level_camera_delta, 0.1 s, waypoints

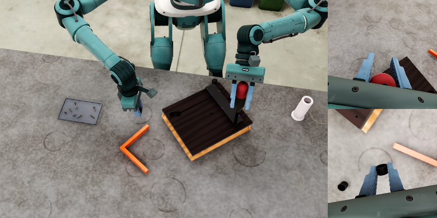R -86 1011 644, 18 98 -3, -16 0 -99, 22. L 234 841 555, -12 64 -76, -97 9 22, 34. Base. Camera 1830, 0 84 54, 100 0 0

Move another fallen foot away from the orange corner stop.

R462500547500440500488 L501501500501500500476 B500500500
